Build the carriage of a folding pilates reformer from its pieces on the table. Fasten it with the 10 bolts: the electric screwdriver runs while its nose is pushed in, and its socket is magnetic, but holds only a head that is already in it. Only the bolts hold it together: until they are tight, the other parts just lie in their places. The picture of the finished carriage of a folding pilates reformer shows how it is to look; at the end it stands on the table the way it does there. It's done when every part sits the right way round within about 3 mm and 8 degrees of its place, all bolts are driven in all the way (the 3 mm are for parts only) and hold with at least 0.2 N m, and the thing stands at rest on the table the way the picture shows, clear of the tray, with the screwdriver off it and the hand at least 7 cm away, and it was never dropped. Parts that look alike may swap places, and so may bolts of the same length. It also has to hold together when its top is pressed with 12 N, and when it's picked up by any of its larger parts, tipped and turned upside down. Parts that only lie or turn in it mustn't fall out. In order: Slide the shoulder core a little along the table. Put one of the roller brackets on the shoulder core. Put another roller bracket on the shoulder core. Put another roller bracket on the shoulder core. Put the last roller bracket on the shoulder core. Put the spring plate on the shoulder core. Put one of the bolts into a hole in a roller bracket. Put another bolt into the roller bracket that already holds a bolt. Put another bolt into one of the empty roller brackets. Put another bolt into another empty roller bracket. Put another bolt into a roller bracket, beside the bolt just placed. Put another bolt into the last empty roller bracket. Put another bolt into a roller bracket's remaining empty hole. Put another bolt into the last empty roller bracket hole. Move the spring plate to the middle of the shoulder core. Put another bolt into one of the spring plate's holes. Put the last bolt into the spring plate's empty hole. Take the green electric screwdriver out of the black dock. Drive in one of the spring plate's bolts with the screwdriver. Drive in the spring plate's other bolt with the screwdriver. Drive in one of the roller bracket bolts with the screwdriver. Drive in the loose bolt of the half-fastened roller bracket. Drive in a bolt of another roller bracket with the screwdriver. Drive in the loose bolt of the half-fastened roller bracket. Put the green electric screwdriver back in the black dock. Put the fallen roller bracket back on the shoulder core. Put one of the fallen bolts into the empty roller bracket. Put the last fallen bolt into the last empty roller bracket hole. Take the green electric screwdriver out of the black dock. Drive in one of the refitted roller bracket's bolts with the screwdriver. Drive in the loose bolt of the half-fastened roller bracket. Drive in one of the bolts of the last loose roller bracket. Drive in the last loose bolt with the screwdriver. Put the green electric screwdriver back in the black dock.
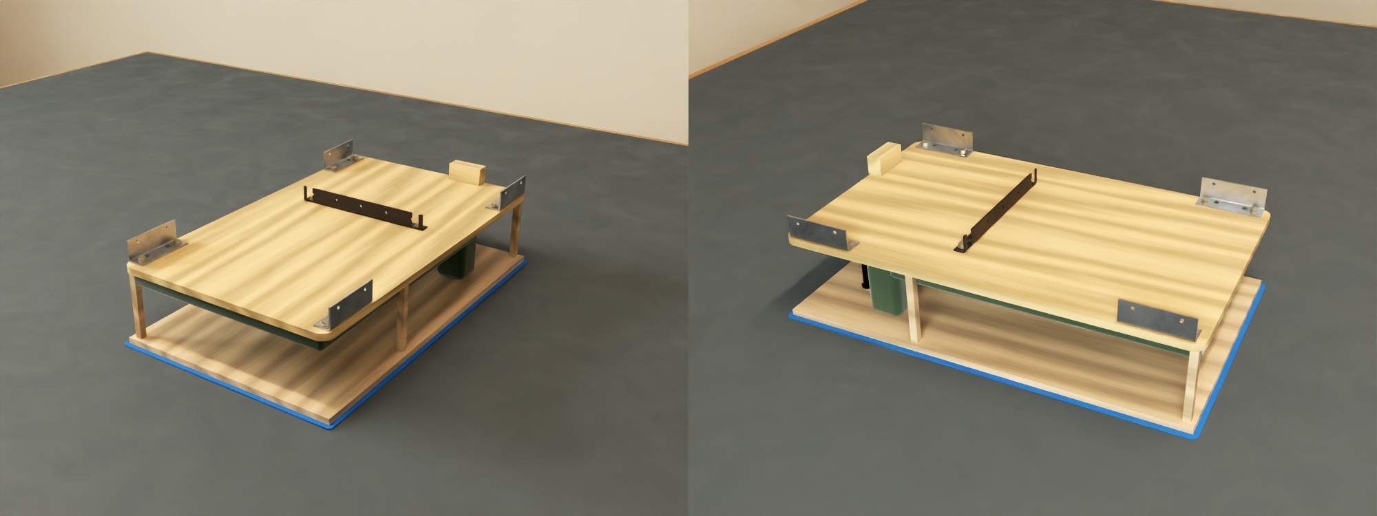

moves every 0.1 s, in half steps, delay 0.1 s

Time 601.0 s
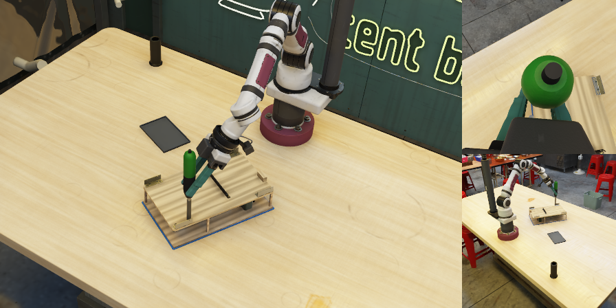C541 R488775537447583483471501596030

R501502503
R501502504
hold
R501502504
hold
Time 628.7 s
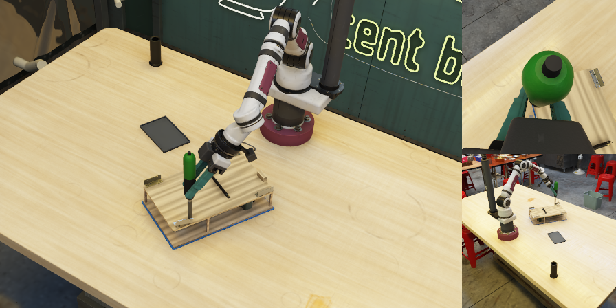C541 R488775537445583490483501598030

hold
R500498500
hold
hold
hold
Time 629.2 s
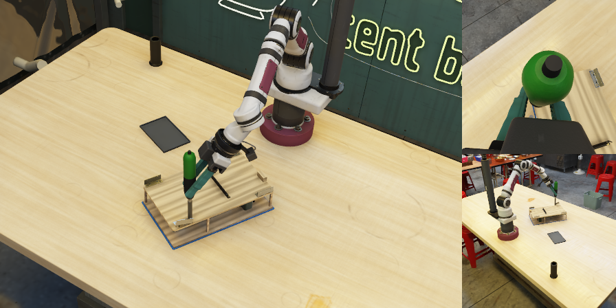C541 R488775537445583489483501598030

R500496500
hold
R500496500
hold
R500496500
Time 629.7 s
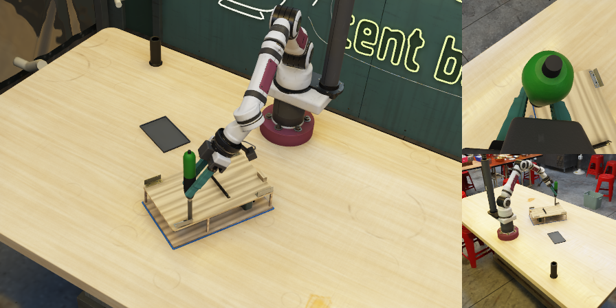C541 R488775537445583489483501598030

R500494500
hold
R500496500
hold
hold
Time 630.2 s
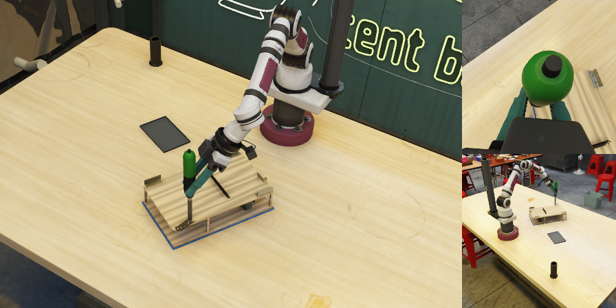C541 R488774537445583489483501598030

hold
hold
hold
hold
hold
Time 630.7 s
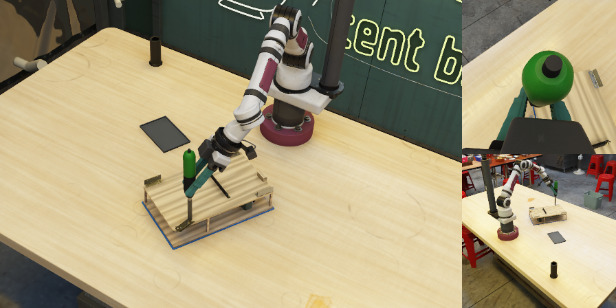C541 R488774537445583489483501598030

hold
hold
hold
hold
hold
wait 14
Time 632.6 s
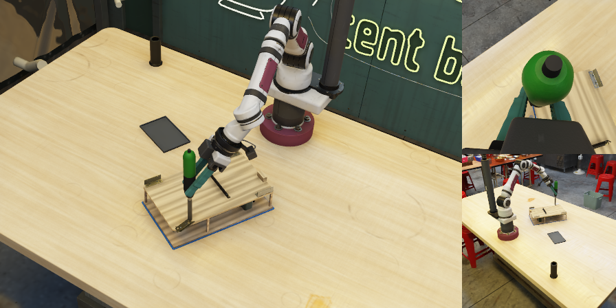C541 R488774537445583489483501598030

hold
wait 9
R502494501
R502490501
R500488500
R501488498
